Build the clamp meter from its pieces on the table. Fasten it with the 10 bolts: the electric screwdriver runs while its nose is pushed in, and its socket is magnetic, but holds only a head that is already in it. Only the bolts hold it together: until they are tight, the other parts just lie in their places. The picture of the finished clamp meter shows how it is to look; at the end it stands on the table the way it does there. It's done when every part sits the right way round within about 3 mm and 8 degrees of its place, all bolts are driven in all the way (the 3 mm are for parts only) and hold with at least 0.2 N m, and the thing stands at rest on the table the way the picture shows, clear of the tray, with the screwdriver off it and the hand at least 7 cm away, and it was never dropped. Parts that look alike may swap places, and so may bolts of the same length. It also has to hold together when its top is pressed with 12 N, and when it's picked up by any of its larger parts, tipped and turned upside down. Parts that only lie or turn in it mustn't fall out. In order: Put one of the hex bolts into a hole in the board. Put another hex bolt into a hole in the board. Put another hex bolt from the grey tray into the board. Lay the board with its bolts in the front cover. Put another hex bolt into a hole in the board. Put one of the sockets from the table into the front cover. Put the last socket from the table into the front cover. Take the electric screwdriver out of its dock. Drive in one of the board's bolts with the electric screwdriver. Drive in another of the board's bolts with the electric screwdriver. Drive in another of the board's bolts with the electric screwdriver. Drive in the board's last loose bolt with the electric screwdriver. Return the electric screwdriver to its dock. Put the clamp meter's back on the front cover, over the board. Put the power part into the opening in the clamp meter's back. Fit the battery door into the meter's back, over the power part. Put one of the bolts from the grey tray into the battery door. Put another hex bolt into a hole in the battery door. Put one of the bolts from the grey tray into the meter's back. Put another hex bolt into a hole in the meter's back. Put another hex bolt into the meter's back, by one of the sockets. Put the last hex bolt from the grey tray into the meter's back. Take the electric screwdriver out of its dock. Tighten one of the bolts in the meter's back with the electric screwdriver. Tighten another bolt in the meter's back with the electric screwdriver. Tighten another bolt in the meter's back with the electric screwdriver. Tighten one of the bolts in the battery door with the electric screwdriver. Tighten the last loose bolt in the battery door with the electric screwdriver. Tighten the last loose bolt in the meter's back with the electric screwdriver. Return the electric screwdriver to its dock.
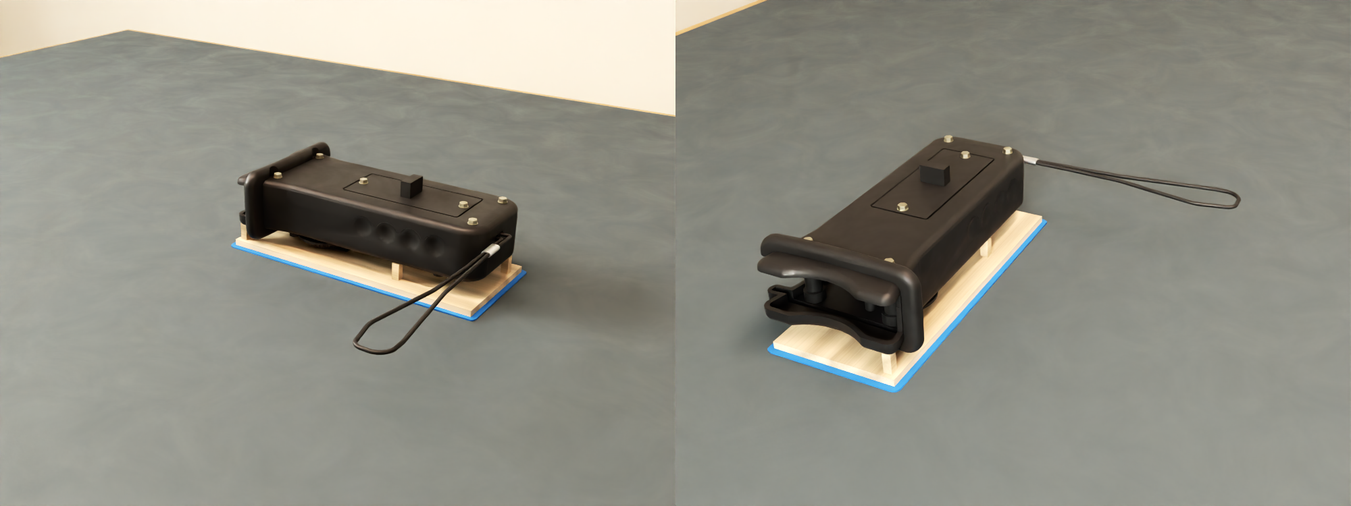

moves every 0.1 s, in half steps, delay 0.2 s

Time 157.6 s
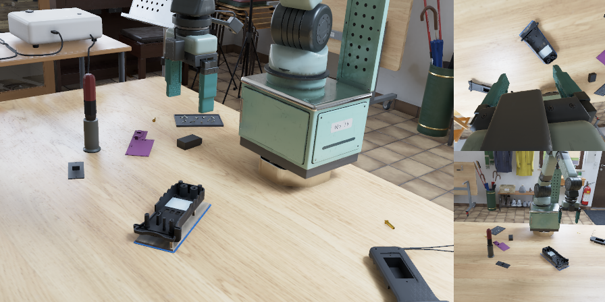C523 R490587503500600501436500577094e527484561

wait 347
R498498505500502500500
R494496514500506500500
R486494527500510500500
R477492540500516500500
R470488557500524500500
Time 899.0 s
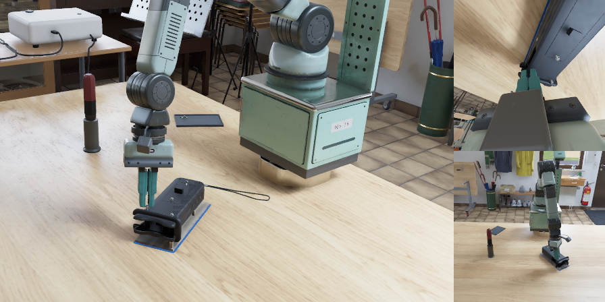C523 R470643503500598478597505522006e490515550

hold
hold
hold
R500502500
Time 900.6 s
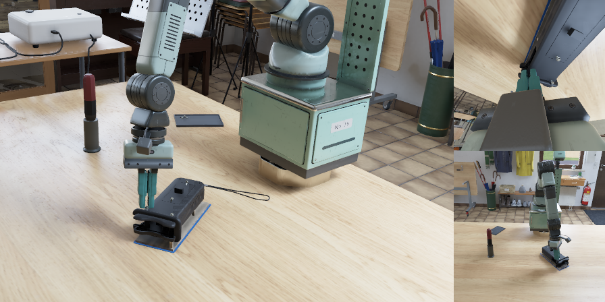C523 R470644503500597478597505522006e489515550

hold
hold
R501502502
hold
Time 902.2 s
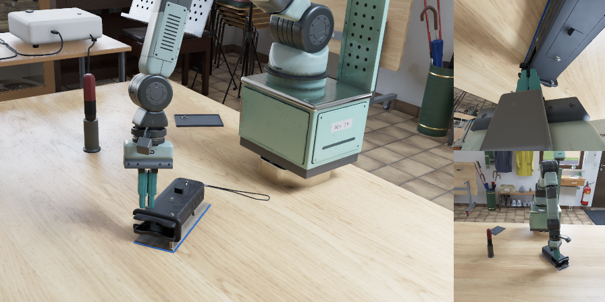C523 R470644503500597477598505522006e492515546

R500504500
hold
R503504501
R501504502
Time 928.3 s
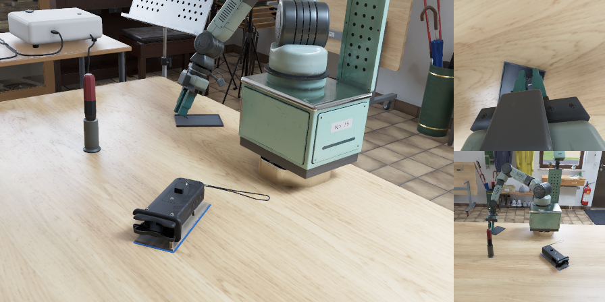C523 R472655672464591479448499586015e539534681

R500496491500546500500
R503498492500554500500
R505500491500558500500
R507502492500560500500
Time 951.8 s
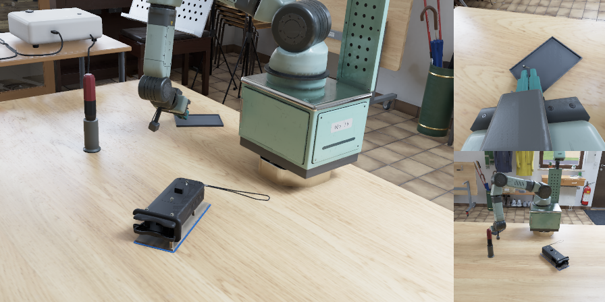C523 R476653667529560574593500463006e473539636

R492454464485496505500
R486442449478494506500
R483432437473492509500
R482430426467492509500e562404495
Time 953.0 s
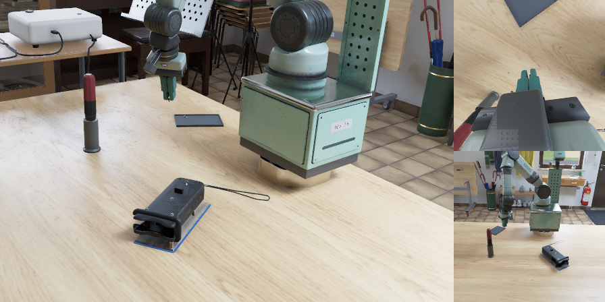C523 R469626617504599517599498484006e500499635

R509502376450486502500e498536550
R512502374453486503500
R514502382461486501500
R517506383469486500500
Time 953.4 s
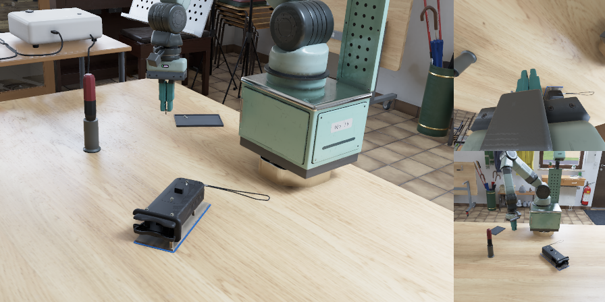C523 R470626591502598481600497496006e500505643

R521512388477486498500
R528518389486484498500
R533524398493486499500
R534534404497486499500
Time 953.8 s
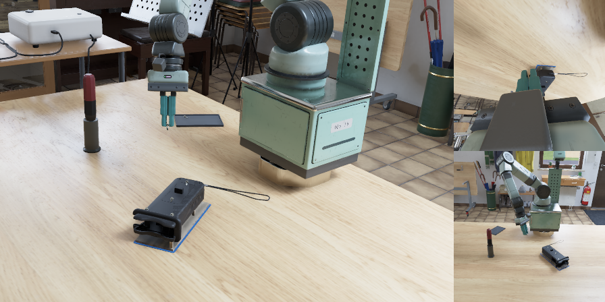C523 R476629564506593464600497509006e489511637

R532540418500488500500
R528540438500490500500
R522536454498492501500
R512530470500494500500
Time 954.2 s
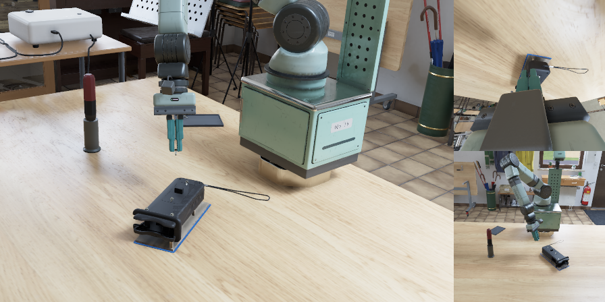C523 R482636549510593465599496517006e478511609

R507522481
R503516492
R498510496
hold
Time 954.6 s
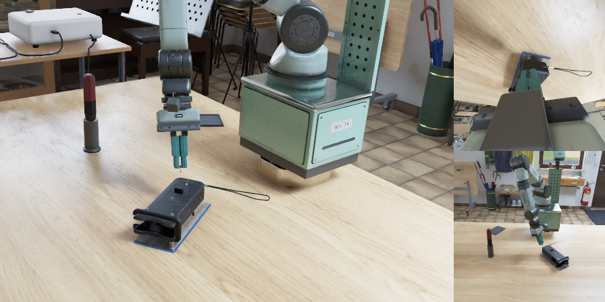C523 R484641544511593465598496519006e479509588

hold
hold
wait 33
R501504493
R501508488
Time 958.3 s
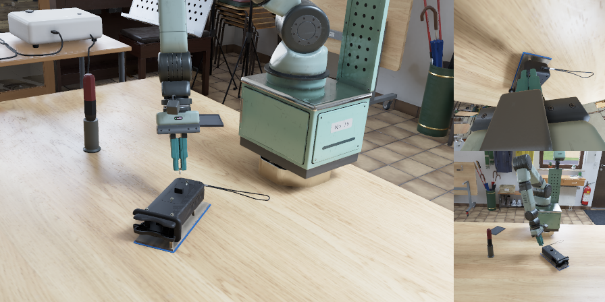C523 R483642544511593465598496519006e479509587

R502508490
hold
R501502497
hold
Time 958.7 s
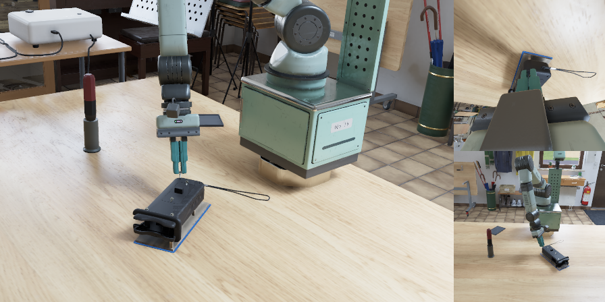C523 R484644542511593465598496519006e479510583

R500500500
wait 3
R500502500
hold
R500502500
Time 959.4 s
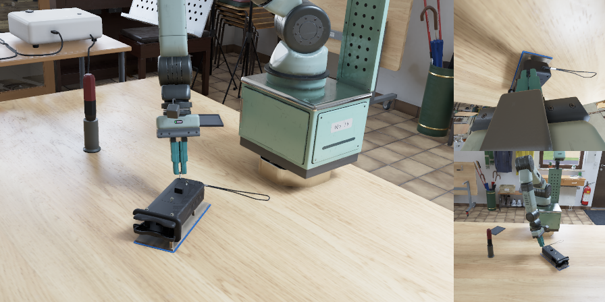C523 R484644542511593465598496519006e479510582

R500504500
hold
R499502498
R500502500
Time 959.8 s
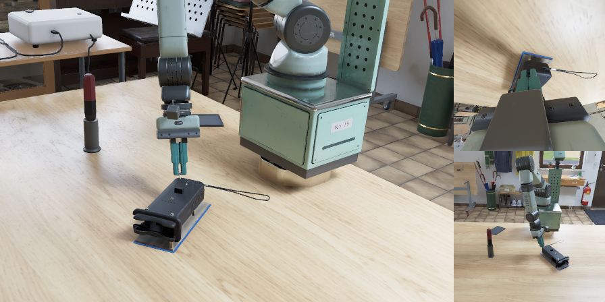C523 R484644542511593465598496519006e479510581

hold
R500504500
hold
R500504500
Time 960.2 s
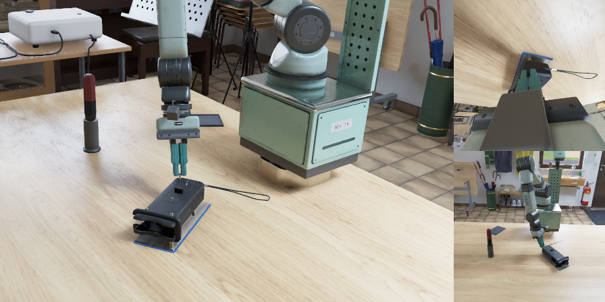C523 R484645542511593465598496519006e479511580

hold
R500502500
R500502500
R500504500
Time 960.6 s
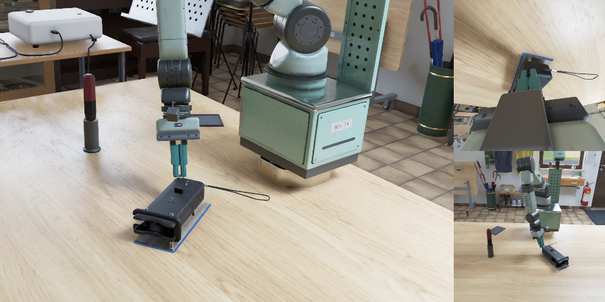C523 R484645542511593465598496519006e478511580

hold
R500502500
hold
hold
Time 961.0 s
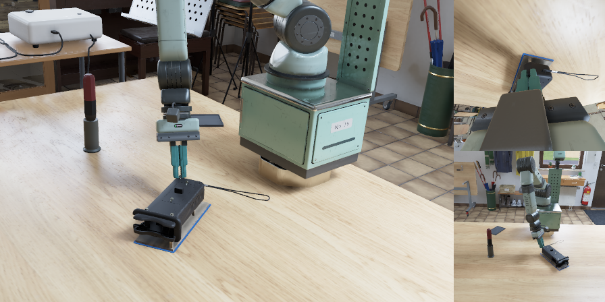C523 R484646542511593465598496519006e478512579

R500502500
hold
hold
Re533492417
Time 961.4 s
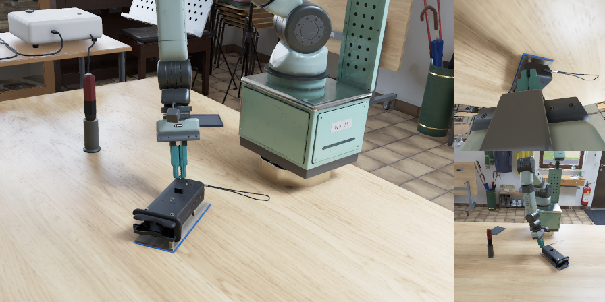C523 R484646542511593465598496519006e478512579

hold
R501502497501498502500
hold
R500500500500500500515
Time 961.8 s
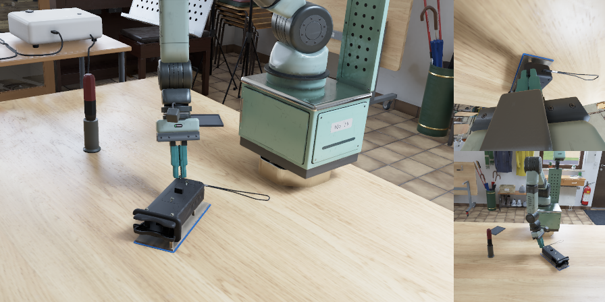C523 R484646542510593465598497520006e483510568

R500500500499500498504
hold
hold
hold
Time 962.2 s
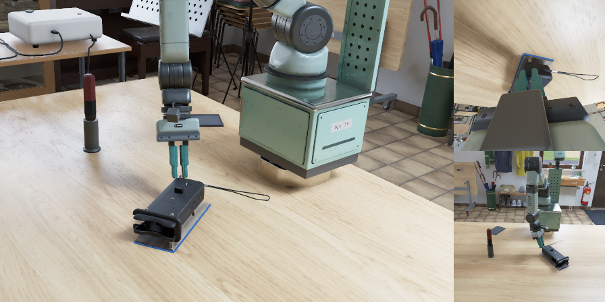C523 R484646542511593464598496520010e483510569

hold
hold
hold
hold
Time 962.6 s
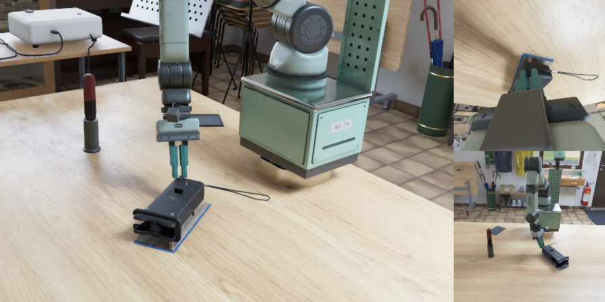C523 R484646542511593464598496520010e482510569

hold
hold
hold
hold
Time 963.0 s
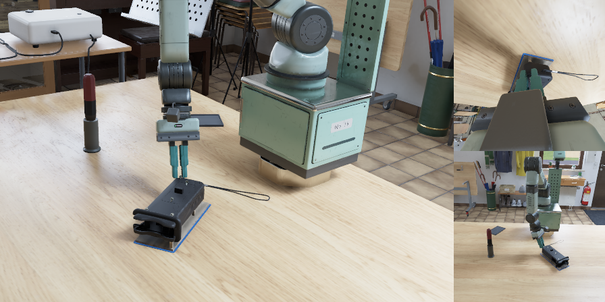C523 R484646542511593464598496520010e482510569

hold
hold
hold
hold
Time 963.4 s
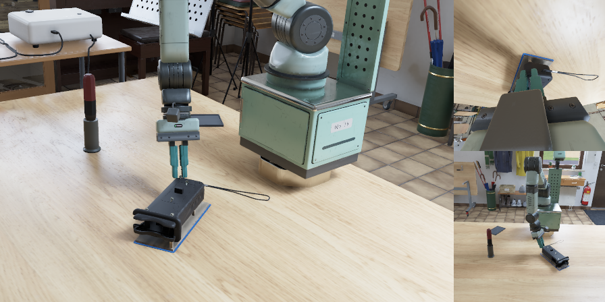C523 R484646542511593464598496520010e482510569

hold
hold
hold
hold
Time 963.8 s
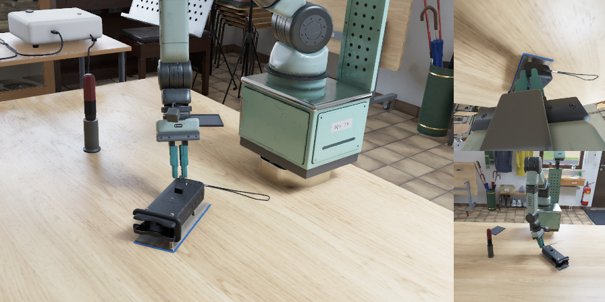C523 R484646542511593464598496520010e482510569

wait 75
R500496500
R499494498
R500490500
R500486500
R497480504500502500500
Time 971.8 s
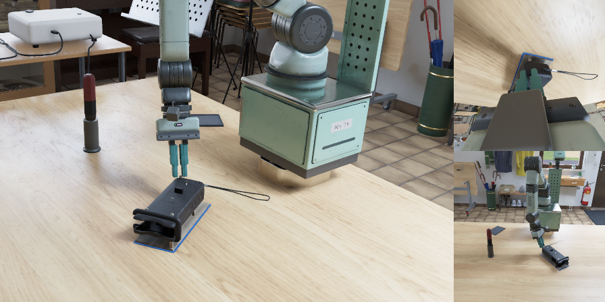C523 R484645542511593464598496520010e483509569

R493474508499508498500
R484466517496514497500
R472458525494520496500
R458450538492528497500
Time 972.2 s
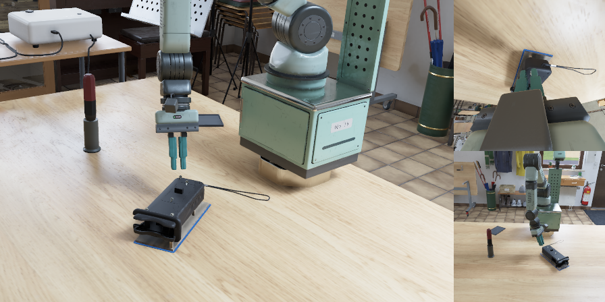C523 R482639544509592463599496514010e486504574

R450448549489534496500
R447450561489538492500
R443452576490540489500
R446458586494540487500
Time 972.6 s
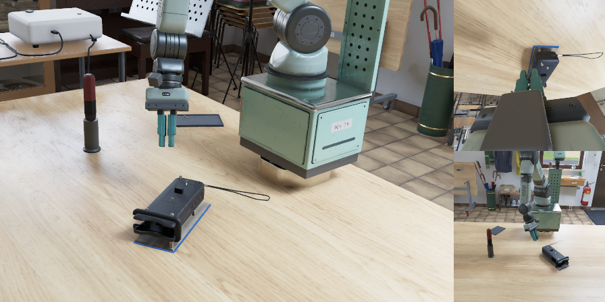C523 R472628554503589455599492491010e491497585

R449468591498540486500
R449476596504538485500
R453484600507538483500
R462494605512538483500
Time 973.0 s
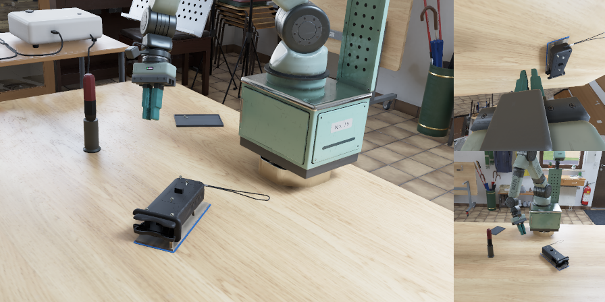C523 R460620574498588453591482462010e493494592

R470502612519536484500
R478504615522536485500
R486502613523536484500
R495502614524536486500
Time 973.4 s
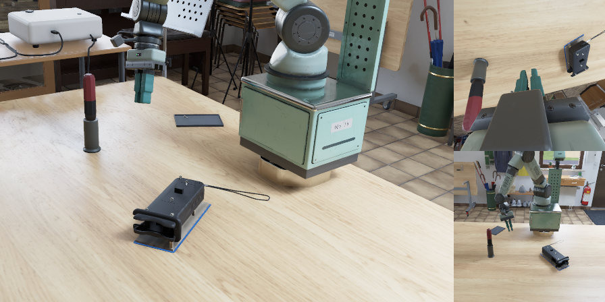C523 R454620598497593465574478436010e491496594

R498500614526538485500
R503502612525540483500
R510504604521540483500
R516506592515542481500
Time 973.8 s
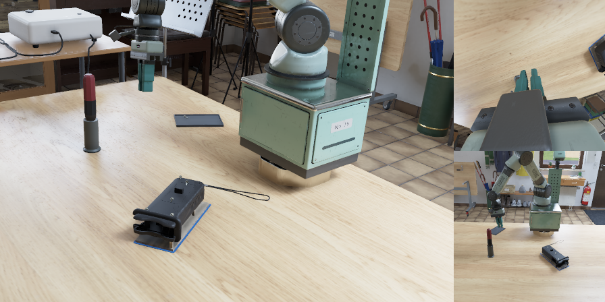C523 R453620622501598482550484415010e487500594

R518506583509544478500
R522510578503548474500
R525516570499550474500
R528524562498548472500
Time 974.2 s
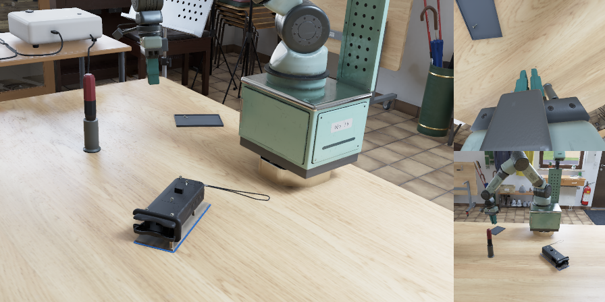C523 R457621641513598487517484403010e479508597

R531532559495548471500
R533542555494548470500
R536552556495548467500
R537558558494544465500
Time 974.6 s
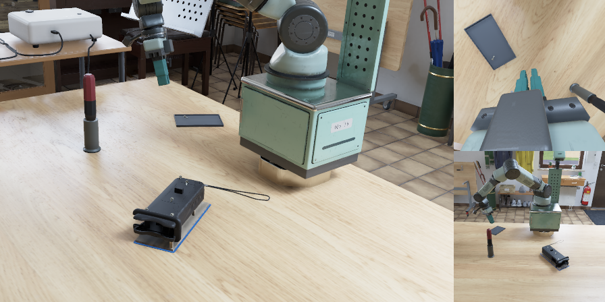C523 R464628654527593476476482404010e470524608

R539562559494544465500
R540562552497542466500
R536558543496538469500
R529558537496532473500
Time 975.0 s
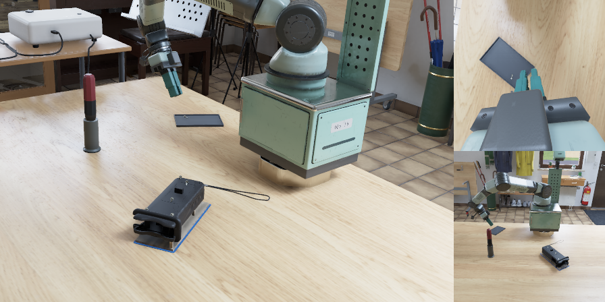C523 R473643667541581459440491421010e466546624

R520554532497524479500
R516544523498516486500
R512534516498510492500
R506522508501506497500
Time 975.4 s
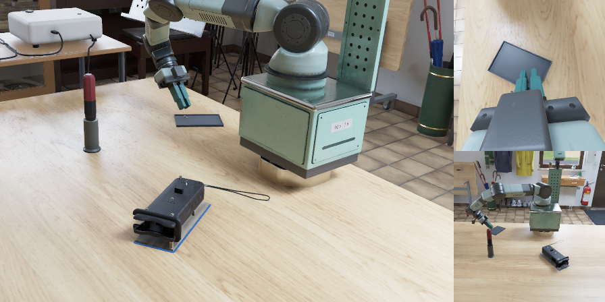C523 R478653674545574450427499432010e469563637

R502512504
R500504500
R500502500
hold
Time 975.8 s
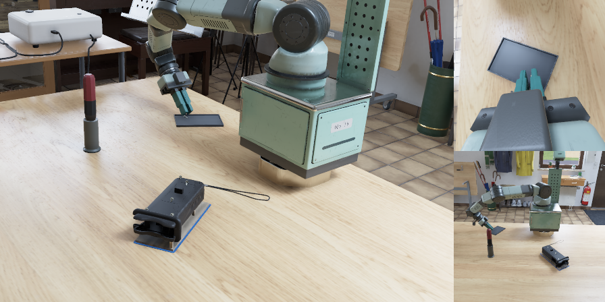C523 R478655674545574450425500433010e470566639

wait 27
R497506499
R497512499
R497510499499502498500
hold
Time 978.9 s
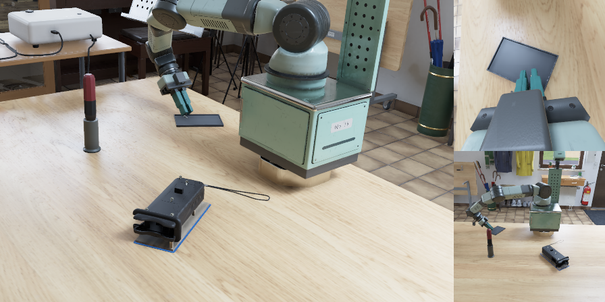C523 R478656674545574450426500433010e470567639

R500500500500500500500
R500500500
hold
hold
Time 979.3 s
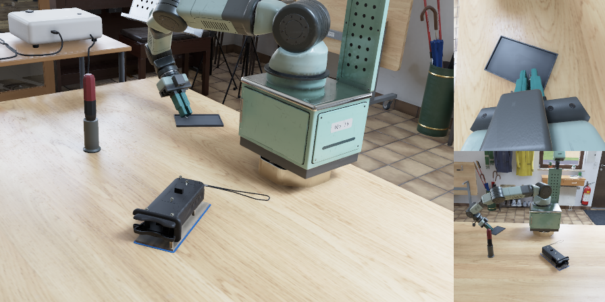C523 R478657674545574449425500434010e470568640

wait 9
R500500500500500500490
hold
hold
hold
hold
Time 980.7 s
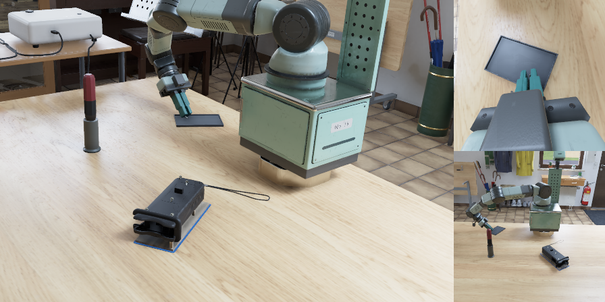C523 R478657674545574449425500434006e470568640

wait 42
R500498500
R500496500
R500490500
R499486498
R499482498500498500500
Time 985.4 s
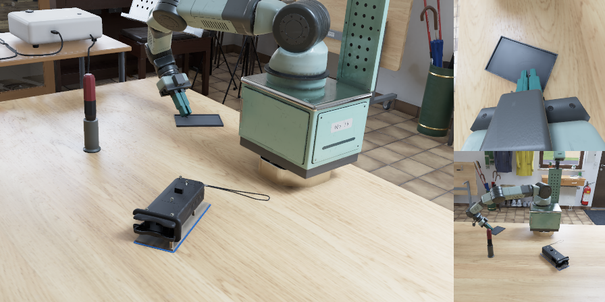C523 R478656674545574449425500434006e470567639

R498478496499494503500
R494474492498488505500
R488468488497480508500
R482458482494470512500
